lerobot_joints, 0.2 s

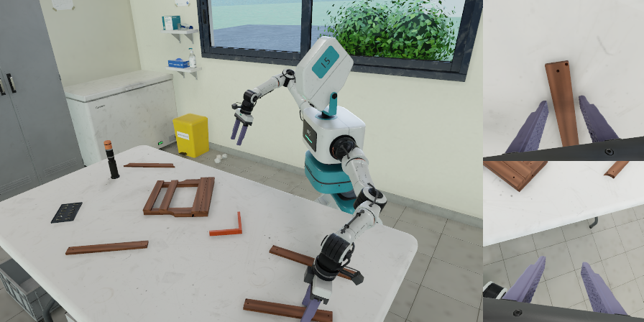R joints -19 123 26 117 -74 64 22, 459 -330 140, 35 0 -94, 32 -94 12, 66. L joints 47 80 -30 41 85 -90 -63, 373 743 15, 24 -9 -97, 34 94 0, 58. Torso joints 204. Base. Camera 618 1447 875, -9 -90 -44, -99 12 -4
{"right_j1.pos": -19.3, "right_j2.pos": 122.6, "right_j3.pos": 26.5, "right_j4.pos": 117.4, "right_j5.pos": -74.3, "right_j6.pos": 63.9, "right_j7.pos": 21.8, "right_grip.pos": 52, "left_j1.pos": 47.4, "left_j2.pos": 80.2, "left_j3.pos": -30.4, "left_j4.pos": 40.9, "left_j5.pos": 85.4, "left_j6.pos": -89.7, "left_j7.pos": -63.2, "left_grip.pos": 45, "t1.pos": 204.1, "forward.pos": 0.0, "left.pos": 0.0, "turn_left.pos": 0.0}

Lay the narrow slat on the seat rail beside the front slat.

{"right_j1.pos": -19.0, "right_j2.pos": 122.8, "right_j3.pos": 27.0, "right_j4.pos": 116.9, "right_j5.pos": -73.5, "right_j6.pos": 64.5, "right_j7.pos": 21.3, "right_grip.pos": 52, "left_j1.pos": 48.1, "left_j2.pos": 79.9, "left_j3.pos": -29.2, "left_j4.pos": 41.0, "left_j5.pos": 83.9, "left_j6.pos": -90.7, "left_j7.pos": -63.2, "left_grip.pos": 45, "t1.pos": 200.3, "forward.pos": 0.0, "left.pos": 0.0, "turn_left.pos": 0.0}
